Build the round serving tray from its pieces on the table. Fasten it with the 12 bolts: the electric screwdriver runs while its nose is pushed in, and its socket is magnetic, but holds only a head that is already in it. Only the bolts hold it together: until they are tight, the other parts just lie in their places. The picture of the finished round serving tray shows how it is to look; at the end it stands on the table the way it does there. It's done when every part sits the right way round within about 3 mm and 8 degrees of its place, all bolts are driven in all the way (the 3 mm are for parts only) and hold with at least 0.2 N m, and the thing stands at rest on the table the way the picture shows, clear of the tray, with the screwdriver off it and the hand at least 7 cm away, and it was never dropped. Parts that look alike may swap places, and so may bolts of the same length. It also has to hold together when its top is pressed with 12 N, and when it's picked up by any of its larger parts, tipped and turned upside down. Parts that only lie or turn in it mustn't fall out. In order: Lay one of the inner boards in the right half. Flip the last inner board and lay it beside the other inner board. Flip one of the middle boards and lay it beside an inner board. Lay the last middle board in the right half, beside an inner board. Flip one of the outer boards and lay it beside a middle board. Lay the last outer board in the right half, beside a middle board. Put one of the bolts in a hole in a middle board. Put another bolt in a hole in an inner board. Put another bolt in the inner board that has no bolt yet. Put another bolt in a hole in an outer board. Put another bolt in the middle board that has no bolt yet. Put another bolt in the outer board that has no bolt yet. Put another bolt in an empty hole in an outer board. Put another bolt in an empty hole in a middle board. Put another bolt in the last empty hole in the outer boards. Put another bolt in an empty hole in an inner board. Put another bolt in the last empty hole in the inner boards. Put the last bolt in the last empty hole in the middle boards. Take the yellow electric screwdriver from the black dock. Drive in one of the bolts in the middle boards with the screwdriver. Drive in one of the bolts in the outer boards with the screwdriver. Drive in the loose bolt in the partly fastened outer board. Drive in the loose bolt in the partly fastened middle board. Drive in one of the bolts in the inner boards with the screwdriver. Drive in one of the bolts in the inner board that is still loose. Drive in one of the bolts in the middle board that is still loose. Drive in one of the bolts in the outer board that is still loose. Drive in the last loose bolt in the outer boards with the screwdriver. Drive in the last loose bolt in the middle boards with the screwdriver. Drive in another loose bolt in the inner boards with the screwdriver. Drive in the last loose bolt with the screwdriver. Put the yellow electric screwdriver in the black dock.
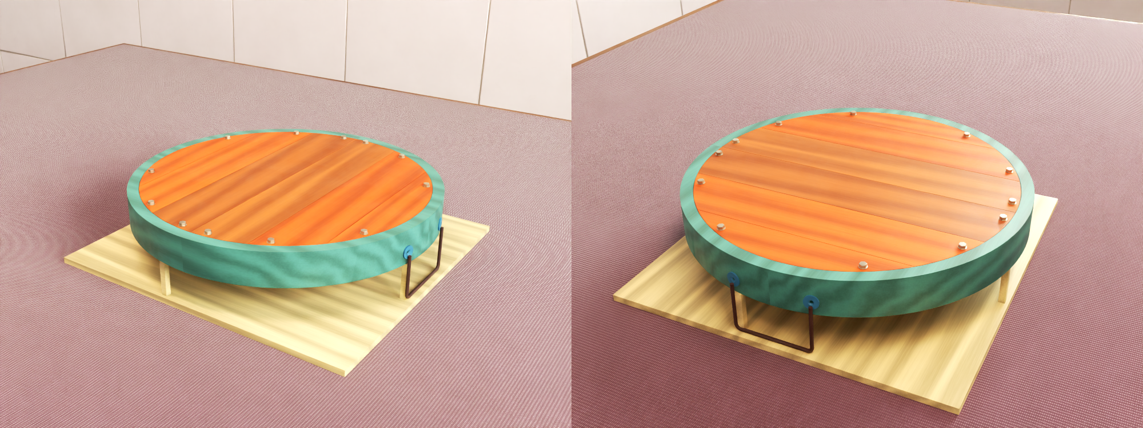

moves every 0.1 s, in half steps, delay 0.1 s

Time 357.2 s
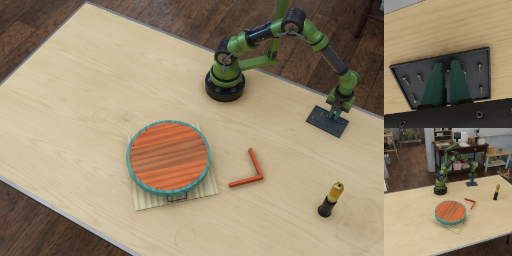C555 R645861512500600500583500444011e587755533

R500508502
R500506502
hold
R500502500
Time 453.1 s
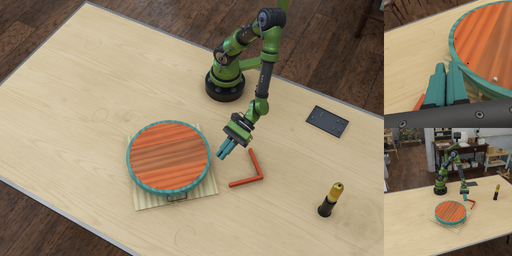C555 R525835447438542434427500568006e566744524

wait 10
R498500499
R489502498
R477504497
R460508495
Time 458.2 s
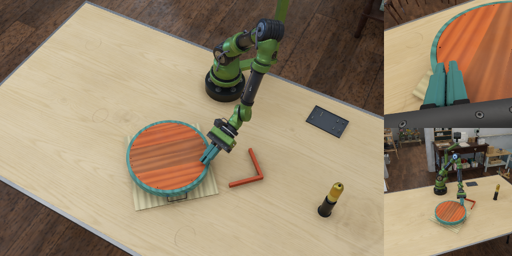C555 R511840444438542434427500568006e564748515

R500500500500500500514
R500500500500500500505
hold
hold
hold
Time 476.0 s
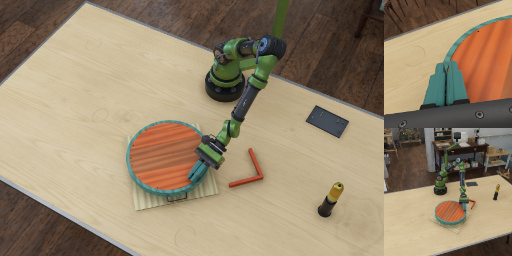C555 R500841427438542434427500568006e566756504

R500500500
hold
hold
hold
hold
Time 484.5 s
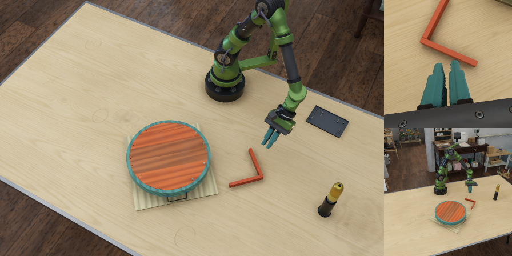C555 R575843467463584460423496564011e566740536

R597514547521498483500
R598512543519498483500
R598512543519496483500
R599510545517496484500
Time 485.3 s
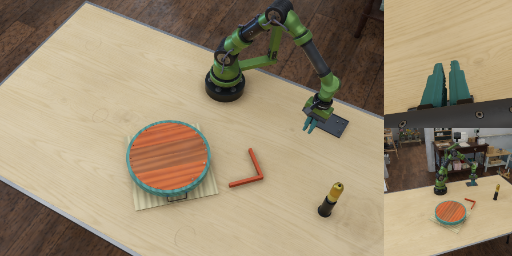C555 R617848488484597484420497559011e575746533

R595510554513498487500
R593510556515498486500
R589508557513498487500
R583506557511498487500
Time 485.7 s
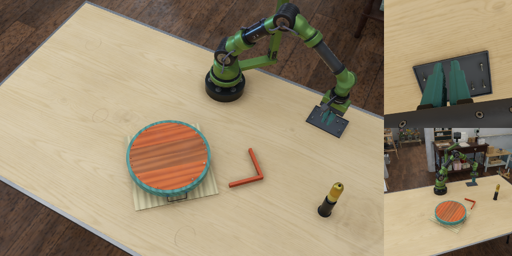C555 R634850498492599492419498558011e581750532

R567504548510498489500
R544502531507498494500
R524500515503498497500
R510500508501500498500
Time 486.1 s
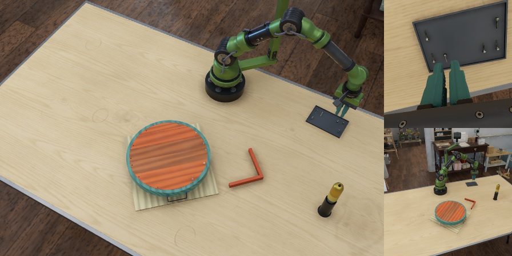C555 R648850508499600499418500557011e586754532

hold
hold
hold
hold
hold
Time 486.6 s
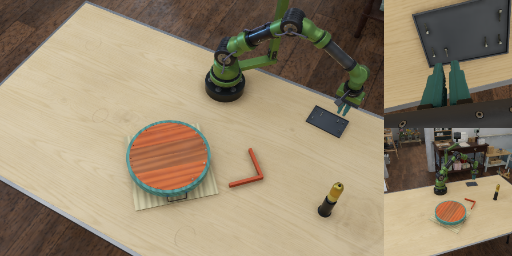C555 R650851509500600500418500557011e586754532

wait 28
R500500498
R497508495
R492518492
R488534484
R484546477
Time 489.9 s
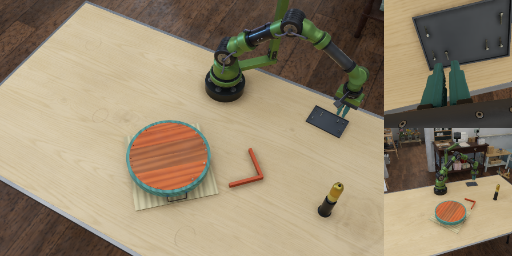C555 R649853508500600500418500557011e587755531

R487544480500498500500
R493532489e512512497
R497520495
R500512498
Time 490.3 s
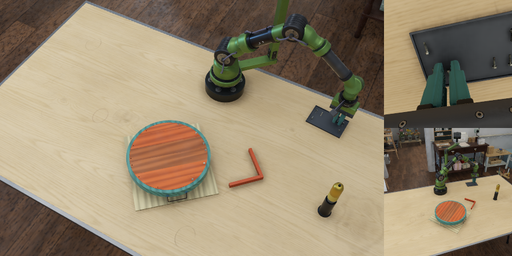C555 R646861504500600500417500556011e588758529

R500506500
R500504502
R500504502
hold
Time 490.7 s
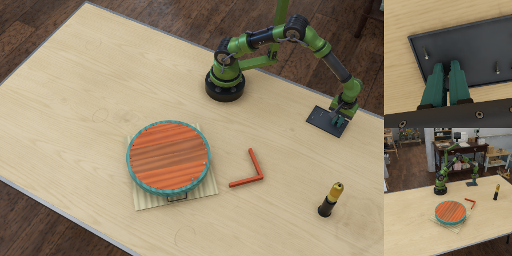C555 R646863504500600500417500556011e589758529

hold
R500500500500500500489
hold
hold
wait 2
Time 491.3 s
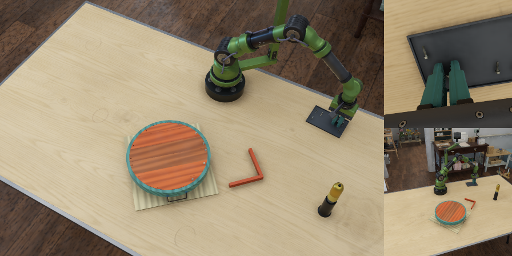C555 R646863504500600500417500556007e589759529

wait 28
R500494500
R498482499
R488476493500502502500
R472476486501504506500
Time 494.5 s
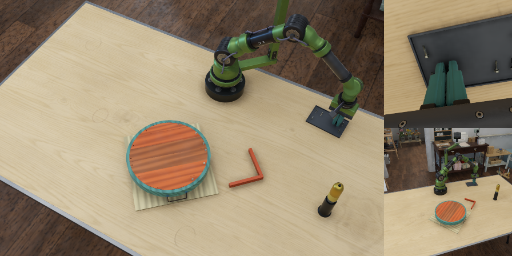C555 R646860504500600500417500556006e588757529

R451480474502508508500
R427484462502512510500
R413486453501514514500
R406486450502516516500
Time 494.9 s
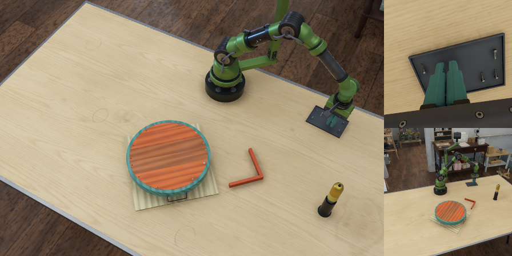C555 R636857499495600501421495561006e584754528

R404486450502516516500
R405488452502516516500
R404488457502516518500
R401488462500518518500
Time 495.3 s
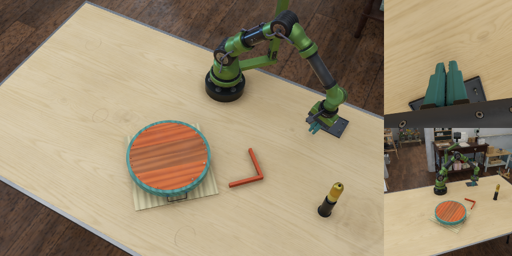C555 R614854487483598504431485570006e576749524

R399484464498518519500e479488499
R400482466498518519500
R398482468499518521500
R396482469499520521500
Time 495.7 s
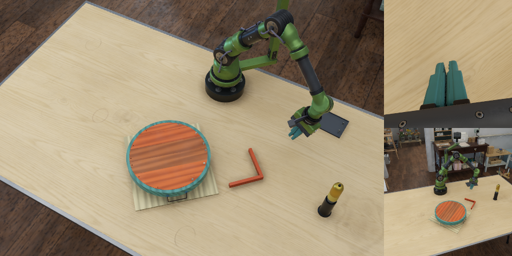C555 R595851480472596506441478578006e572747523

R396482469497520521500
R396480469497518521500
R395480471495518524500
R395480471495520524500e496502493
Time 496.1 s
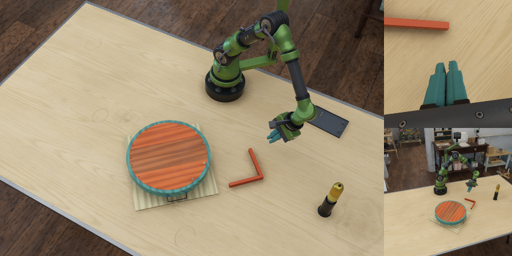C555 R573847473459591509457472586006e568746522

R393480474493520524500
R394478476493518524500
R394478476493518524500
R396478477491518525500
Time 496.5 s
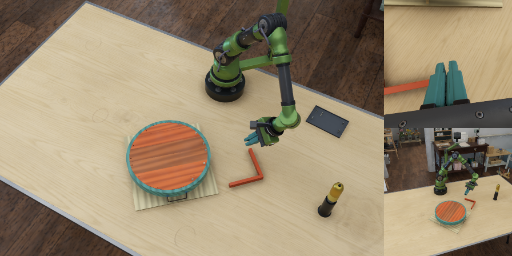C555 R550842468446583512475470592006e566746519

R395478481491518525500
R394476488491516525500
R394478494491516525500
R391480501489514523500
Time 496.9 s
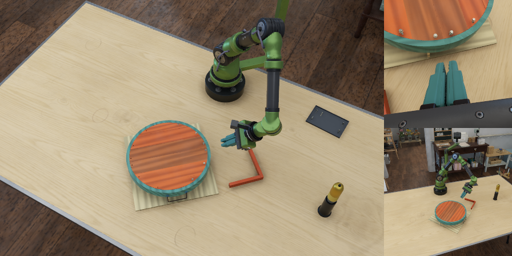C555 R525837463433572516494474596006e564748515

R391486507489514523500e499508486
R394492512487514526500
R396496520487512526500
R395496526487512524500
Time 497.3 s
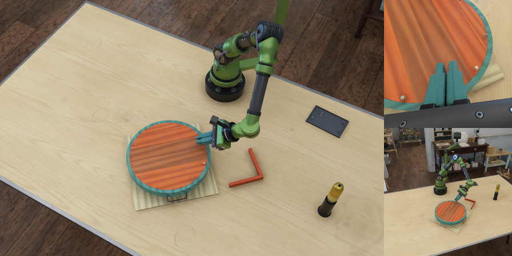C555 R501834465422561518509482598006e563750511

R398498536487512524500
R404502545487512526500
R418504546489510523500
R437504539490506517500
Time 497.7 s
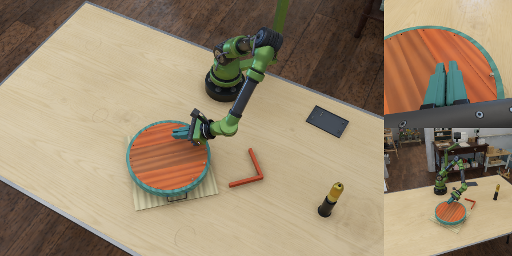C555 R482834472415550520519492598006e563753507

R459504526493504512500
R481504515
R491502506
R497502503498500500500
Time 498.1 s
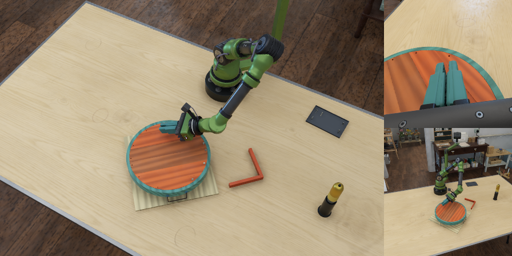C555 R472835478412542521523500597006e564756503

R499500502
R500500500500500500500
R500500500
hold
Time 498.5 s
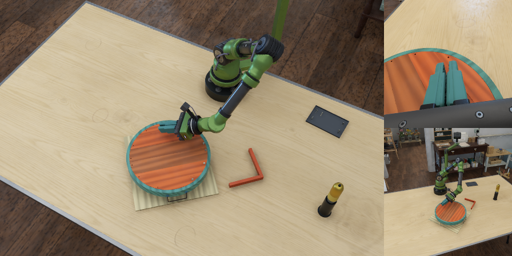C555 R472835479412542521523500597006e564756503

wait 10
R490502502
R479502505
R462504511
R448508514
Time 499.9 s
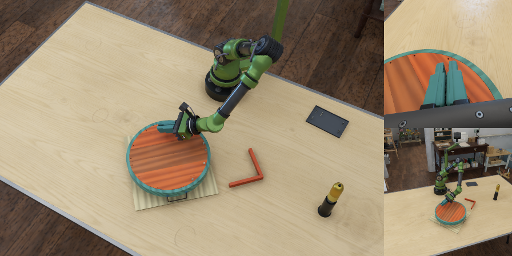C555 R470835479412542521523500597006e563756502

R442508516
R444504513
R459506508
R480512503
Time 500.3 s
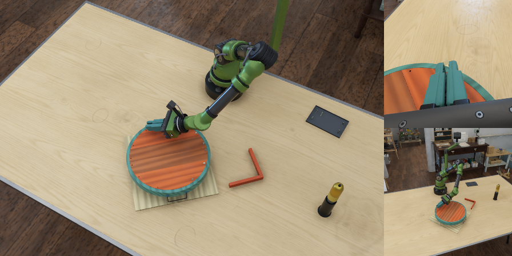C555 R458837482412542521523500597006e558759497

R494514499
R498510500
R498506500
R498506500
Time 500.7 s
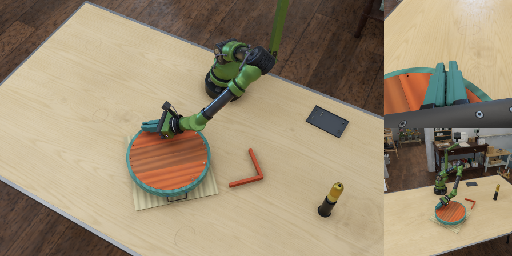C555 R455839482412542521523500597006e557761495

hold
R500502500
R500502500
hold
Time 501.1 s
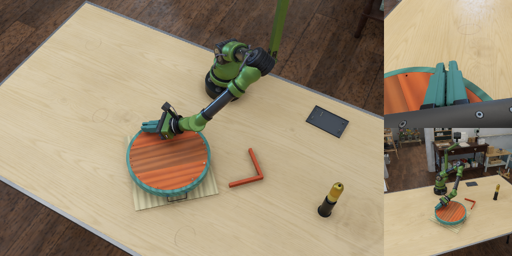C555 R455840482412542521523500597006e557762494

R500502500
hold
R500500498
hold
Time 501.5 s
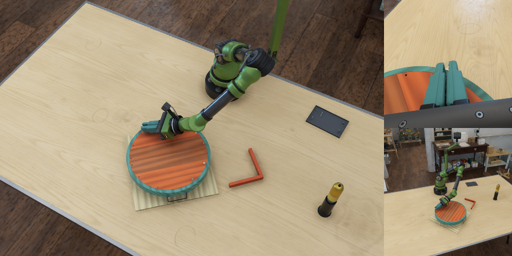C555 R455840482412542521523500597006e557762494

hold
hold
hold
hold
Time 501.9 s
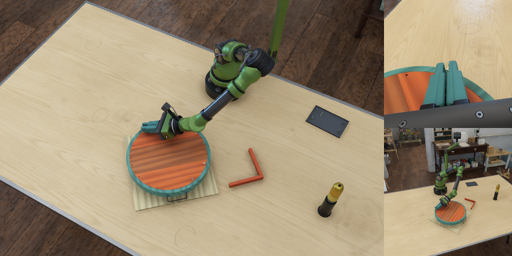C555 R455840482412542521523500597006e557762494

hold
hold
hold
hold
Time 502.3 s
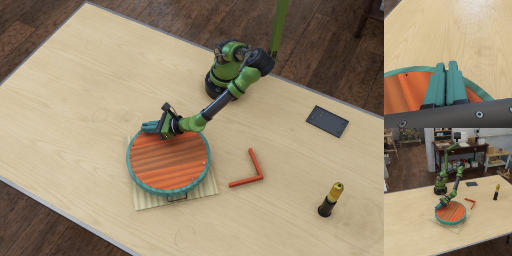C555 R455840482412542521523500597006e557762494

hold
hold
hold
hold
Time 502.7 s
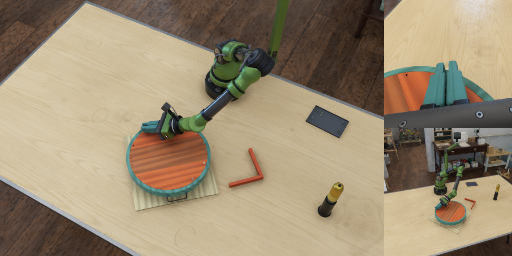C555 R455840482412542521523500597006e557762494

hold
hold
hold
hold
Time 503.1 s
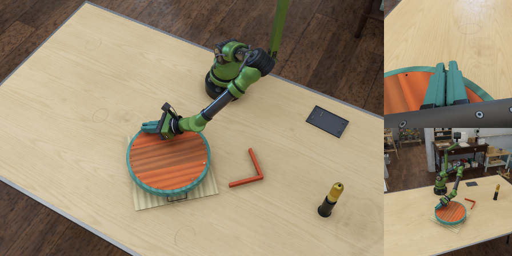C555 R455840482412542521523500597006e557762494

hold
hold
hold
hold
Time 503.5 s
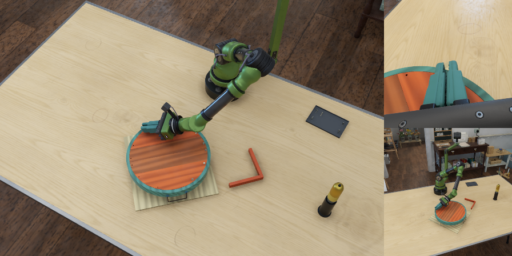C555 R455840482412542521523500597006e557762494

R500500500500500500514
R500500500500500500505
hold
hold
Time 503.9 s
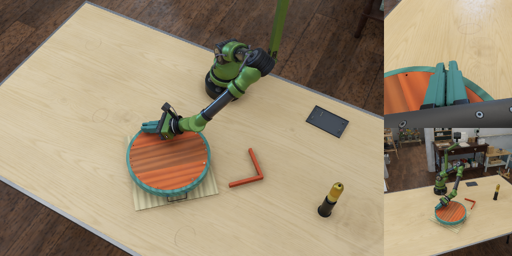C555 R455840482412542521523500597006e557762494

R502496500
R504486499
R513478495501500498500
R531480484505498495500
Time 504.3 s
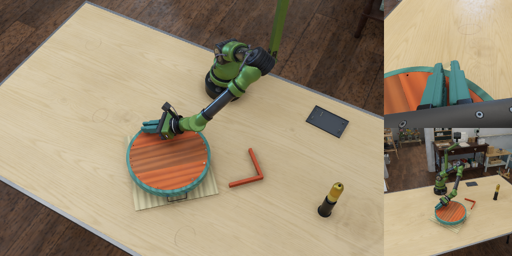C555 R455839482412542520523500597011e557761495

R555486473508494490500
R577490461511492485500
R594494455512492483500
R602498460514492480500
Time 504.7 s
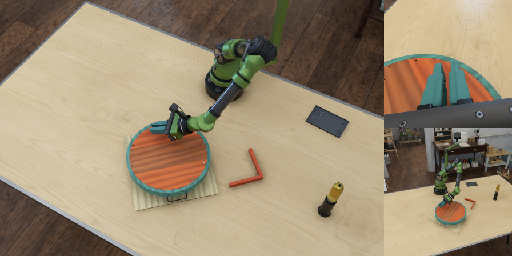C555 R466835477414548520519494598011e558754502

R605500465513490478500
R606500471513488478500
R607500473514488480500
R606498477514488480500
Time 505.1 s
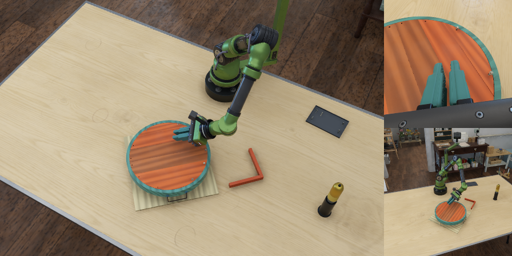C555 R491835469421559518508480598011e560748511

R607500481513486478500
R610504489513486478500
R612506494513486478500
R611510501513484478500e515496519
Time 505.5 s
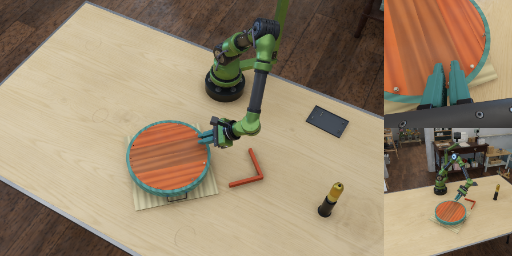C555 R512835465428567517496471596011e561746515

R610514505511484477500
R613518509511484477500
R611516509511482477500
R610514513511482479500
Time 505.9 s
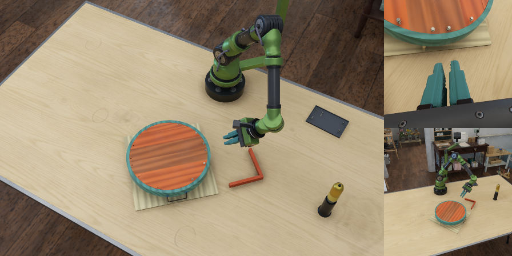C555 R536838466438577515479465591011e564746518

R609514518510482479500
R610516524509482477500
R609514528507480478500
R608514532507480478500
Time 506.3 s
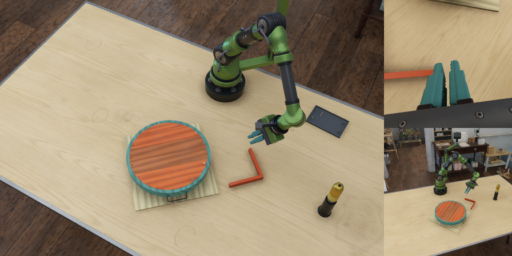C555 R559841470449585514461463584011e566746520

R605514537508480480500e518502516
R603516544508480480500
R600518551506480480500
R599516555503482479500
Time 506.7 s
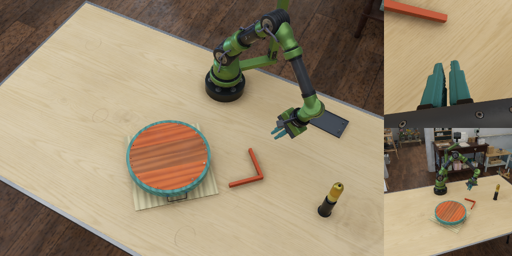C555 R582844478460591512444466575011e569746523

R598514557503480479500
R592512561504480481500
R587512566504480481500
R586512570502480481500
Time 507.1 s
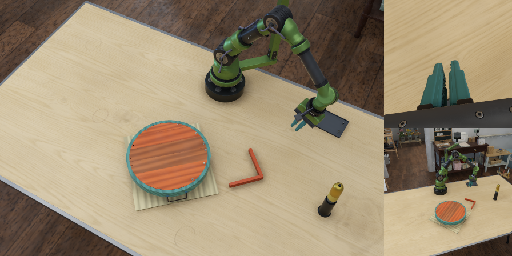C555 R603847491472595509429473565011e572746527

R582512571502480481500
R574510571502482483500e516500525
R560506562501484485500
R541504546500488490500
